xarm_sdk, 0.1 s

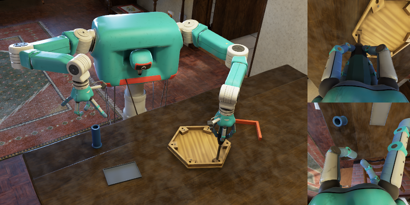R 432 -320 280, 1 0 -100, 80 -61 0, 16, tips 0 -15 111, 95 0 110, 0 15 111, -96 0 109. L 584 235 168, 1 2 -100, -41 -91 -2, 26, tips 0 20 121, 20 0 122, 0 -20 122, -20 0 122. Base. Camera 1527 -386 1104, -77 25 -58, 28 96 4
right.set_servo_cartesian([432.0, -319.9, 279.9, 179.7, -0.2, 52.8])
right.set_gripper_position(110)
right.move_thumb(0.0, -14.8, 111.1)
right.move_index(95.0, 0.0, 109.6)
right.move_middle(0.0, 14.9, 111.3)
right.move_ring(-95.8, 0.0, 108.7)
left.set_servo_cartesian([584.3, 235.2, 167.7, -178.7, -0.1, -24.2])
left.set_gripper_position(179)
left.move_thumb(0.0, 20.0, 121.3)
left.move_index(19.6, 0.0, 121.9)
left.move_middle(0.0, -19.9, 122.3)
left.move_ring(-20.2, 0.0, 122.2)
base.move(0.0, 0.0, 0.0)

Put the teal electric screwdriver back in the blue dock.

right.set_servo_cartesian([433.0, -319.5, 279.5, 179.8, -0.2, 52.8])
right.move_thumb(0.0, -14.5, 111.1)
right.move_index(97.2, 0.0, 107.4)
right.move_middle(0.0, 15.2, 111.0)
right.move_ring(-95.4, 0.0, 109.4)
left.set_servo_cartesian([584.0, 236.2, 160.7, -178.7, 0.2, -24.2])
left.set_gripper_position(76)
left.move_thumb(0.0, -8.1, 102.3)
left.move_index(-21.5, -3.0, 87.0)
left.move_middle(1.0, 21.1, 88.3)
left.move_ring(20.8, -3.0, 88.2)
